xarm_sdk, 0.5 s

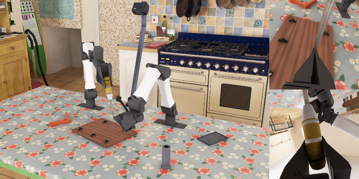R 330 35 1043, 54 77 -35, -80 60 9, 36. L 337 77 862, -19 -84 -51, -98 21 1, 1. Camera 1764 1012 1600, -83 -47 -32, -49 87 -1
right.set_servo_cartesian([329.8, 35.3, 1043.0, 166.3, 69.0, -139.7])
right.set_gripper_position(410)
left.set_servo_cartesian([336.7, 77.5, 861.6, 178.6, -59.1, -101.1])
left.set_gripper_position(17)

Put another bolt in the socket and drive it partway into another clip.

right.set_servo_cartesian([329.8, 35.3, 1042.9, 166.3, 68.9, -139.6])
right.set_gripper_position(297)
left.set_servo_cartesian([336.9, 76.4, 865.2, 178.7, -60.2, -101.1])
left.set_gripper_position(0)
